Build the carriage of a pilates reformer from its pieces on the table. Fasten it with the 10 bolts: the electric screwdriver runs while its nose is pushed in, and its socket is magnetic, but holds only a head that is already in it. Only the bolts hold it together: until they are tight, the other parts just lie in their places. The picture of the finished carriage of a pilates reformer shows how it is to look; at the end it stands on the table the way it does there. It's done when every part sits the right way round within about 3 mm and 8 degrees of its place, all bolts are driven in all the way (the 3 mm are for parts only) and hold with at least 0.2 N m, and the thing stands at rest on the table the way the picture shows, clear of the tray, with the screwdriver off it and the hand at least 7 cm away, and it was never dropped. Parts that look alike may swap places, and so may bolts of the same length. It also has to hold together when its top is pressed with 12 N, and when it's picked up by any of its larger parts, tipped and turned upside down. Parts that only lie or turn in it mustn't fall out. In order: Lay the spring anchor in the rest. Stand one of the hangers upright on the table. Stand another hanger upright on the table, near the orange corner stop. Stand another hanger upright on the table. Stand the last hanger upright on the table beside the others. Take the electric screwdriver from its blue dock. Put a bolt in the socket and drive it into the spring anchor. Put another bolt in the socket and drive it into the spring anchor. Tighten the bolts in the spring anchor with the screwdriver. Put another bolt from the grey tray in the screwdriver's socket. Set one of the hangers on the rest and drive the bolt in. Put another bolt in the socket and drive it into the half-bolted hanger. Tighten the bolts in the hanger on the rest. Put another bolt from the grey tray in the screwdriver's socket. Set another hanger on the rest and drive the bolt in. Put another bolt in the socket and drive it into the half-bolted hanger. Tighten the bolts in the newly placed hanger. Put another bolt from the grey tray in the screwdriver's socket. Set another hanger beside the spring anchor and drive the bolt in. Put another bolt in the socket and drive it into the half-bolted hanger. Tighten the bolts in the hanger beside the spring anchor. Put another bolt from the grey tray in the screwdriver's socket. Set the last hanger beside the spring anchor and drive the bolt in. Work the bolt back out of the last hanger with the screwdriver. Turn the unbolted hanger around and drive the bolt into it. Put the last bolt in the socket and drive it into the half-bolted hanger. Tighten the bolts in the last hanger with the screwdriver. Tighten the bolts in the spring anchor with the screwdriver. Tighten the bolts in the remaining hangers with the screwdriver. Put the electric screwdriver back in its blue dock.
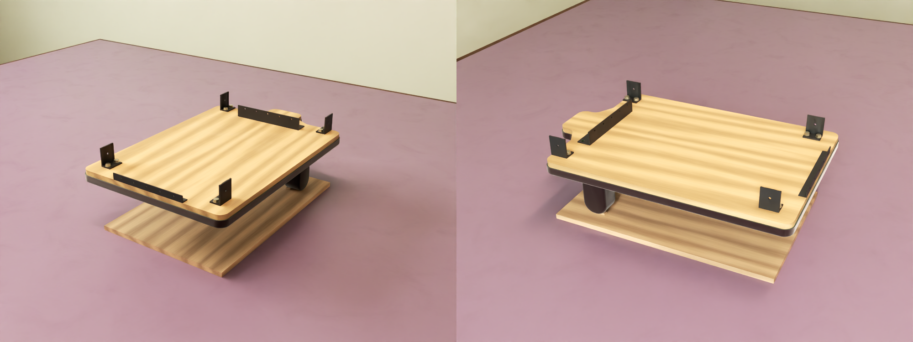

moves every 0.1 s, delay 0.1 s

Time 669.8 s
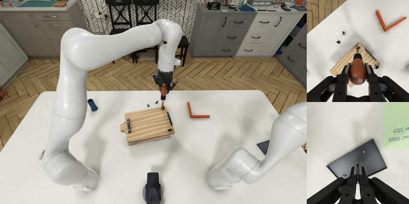C550 R682696329499600499597501476002e637551325 L516639386500600501585500447034e456549335

L498500500
L498501499
L499501500
hold
L502499500
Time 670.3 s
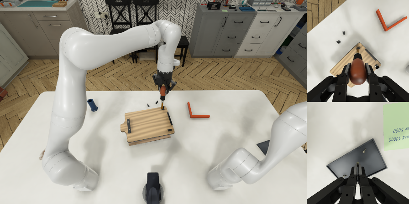C550 R682696329499600499597501476002e637551325 L515640386500600501585500447034e455548335

L502499500
hold
L500499500
hold
hold
L500499500
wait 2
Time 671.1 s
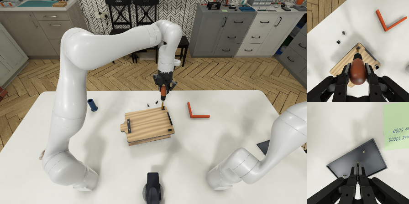C550 R682696329499600499597501476002e637551325 L516640386500600501585501447034e456549335

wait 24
L500499499
hold
L499499499
L499500499
L500500499
L501500499
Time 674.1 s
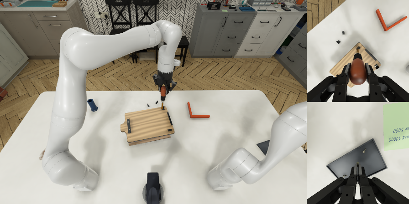C550 R682696329499600499597501476002e637551325 L516640385500600501585500447034e456548335

L501500500
L501500501
L499499502
L498499501
L498499500
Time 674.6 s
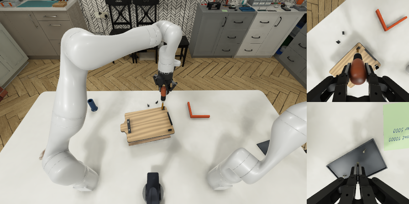C550 R682696329499600499597501476002e637551325 L516641385500600501585501447034e456549335

L499499498
L501499498
L502500499
L502500501
L500500502
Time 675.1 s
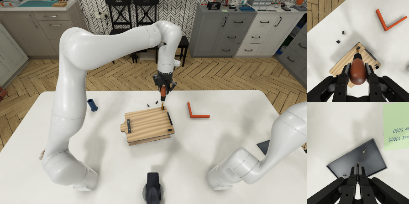C550 R682696329499600499597501476002e637551325 L516641385500600501585501447034e456548335

L499500501
L498500500
L499500498
hold
hold
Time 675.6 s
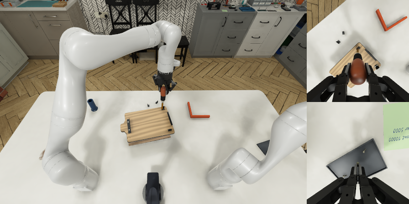C550 R682696329499600499597501476002e637551325 L516641385500600501585500447034e455548335

hold
L500500501
hold
hold
L500500500
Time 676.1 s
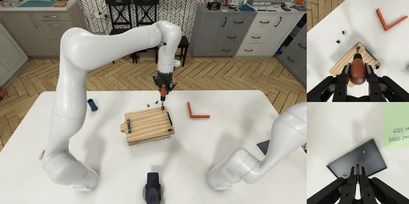C550 R682696329499600499597501476002e637551325 L516641385500600501585500447034e456549335

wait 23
L500501500
L500503500
L500504500
L501505500
L501505501
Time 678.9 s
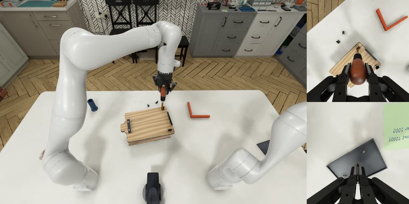C550 R682696329499600499597501476002e637551325 L516641385500600501585501447034e456549335

L501505501
hold
L500505500
L500506500
L500506500
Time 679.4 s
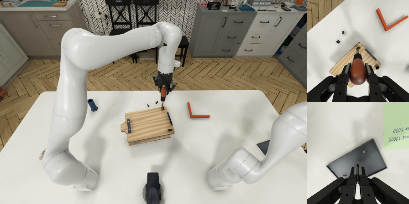C550 R682696329499600499597501476002e637551325 L516642385500600501585501447034e456549335

L500506500
L500506500
hold
L500506500
L500506500
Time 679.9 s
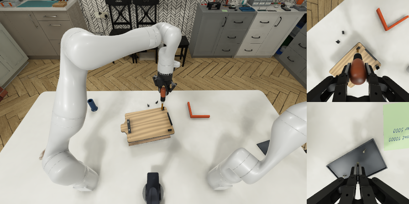C550 R682696329499600499597501476002e637551325 L516642385500600501585501447034e456549335

hold
L501504500
L501499500
L500496500
L500497500
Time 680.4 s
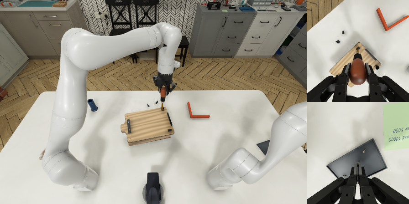C550 R682696329499600499597501476002e637551325 L516642385500600501585501447034e456549335

hold
L501498500
hold
hold
hold
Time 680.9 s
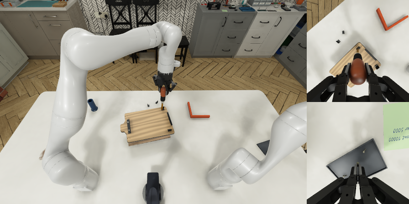C550 R682696329499600499597501476002e637551325 L516641385500600501585501447034e456549335

hold
hold
hold
hold
hold
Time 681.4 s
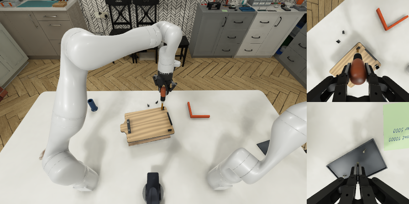C550 R682696329499600499597501476002e637551325 L516641385499600501585501447034e456549335

hold
hold
hold
hold
hold
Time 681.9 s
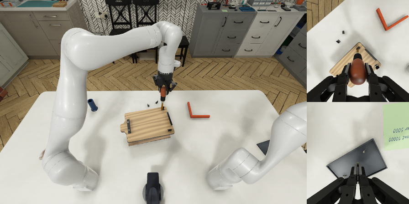C550 R682696329499600499597501476002e637551325 L516641385499600501585501447034e456549335

hold
hold
hold
hold
hold
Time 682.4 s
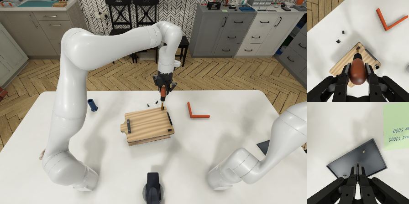C550 R682696329499600499597501476002e637551325 L516641385499600501585501447034e456549335

hold
hold
hold
hold
hold
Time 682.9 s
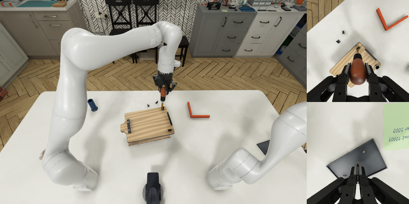C550 R682696329499600499597501476002e637551325 L516641385499600501585501447034e456549335

hold
hold
hold
hold
L499499500500498499500
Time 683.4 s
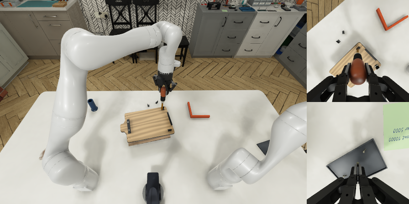C550 R682696329499600499597501476002e637551325 L516641385499600501585501447034e456549335

L499499500500496499500
L499498500500495500500
L500497500500496500500
L500497500500500500500
L500496500500503500500
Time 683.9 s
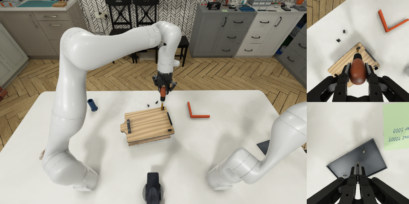C550 R682696329499600499597501476002e637551325 L515641385500600501588500452034e456548335

L500495500500500500500
L500493500500497500500
L500489499
L500486499
L500483499
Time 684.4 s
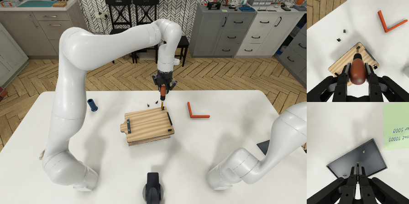C550 R682696329499600499597501476002e637551325 L515638385500600501588500452034e456548334

L500487498
L501492499
hold
hold
hold
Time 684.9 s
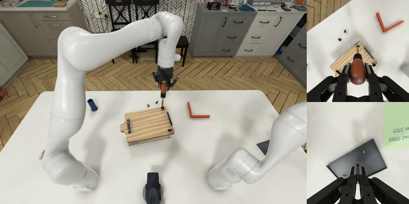C550 R682696329499600499597500476002e637551325 L516633384500600501588500452034e455547333

hold
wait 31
R499493500 L500492499
R498484501501500501500 L501484498
R486479504504495504500 L508478488
R469481507507489508500 L517478476
